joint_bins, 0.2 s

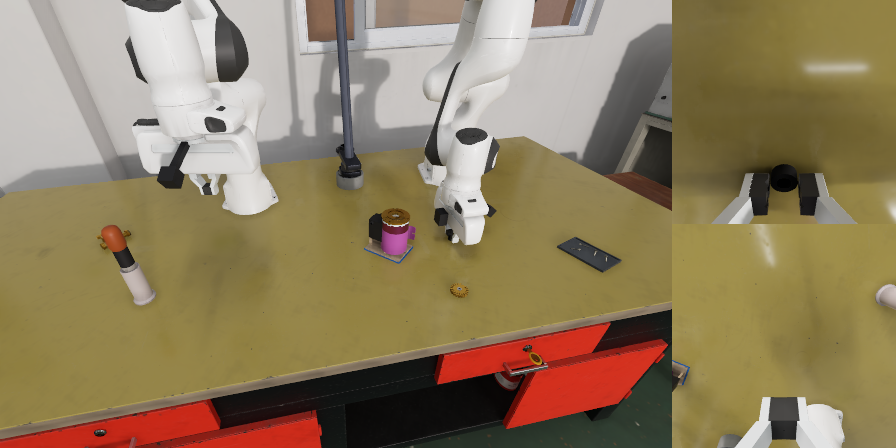R joints -130 24 131 141 -21 57 -148, 501 -367 291, 0 0 -100, -28 -96 0, 0. L joints 15 20 4 157 -24 3 -48, 398 202 17, 1 0 -100, 100 -2 1, 19. Camera 1067 -222 563, -82 12 -56, 18 98 -4

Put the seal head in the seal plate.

128 128 128 128 128 128 128 1 128 128 128 128 128 128 128 34
